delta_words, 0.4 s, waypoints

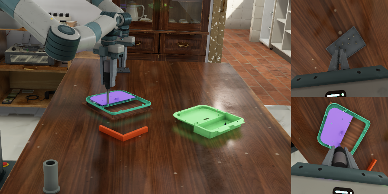R -134 529 1665, 0 100 0, 83 0 -55, 35. L -106 618 2283, 0 100 0, -93 0 36, 7. Base. Camera 654, 1 33 94, 100 -4 0

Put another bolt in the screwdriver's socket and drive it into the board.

R right 1 up 4 near 5 tipaway 3 tipleft 1 close 10 L left 2 down 14 near 1 open 1 B500500500
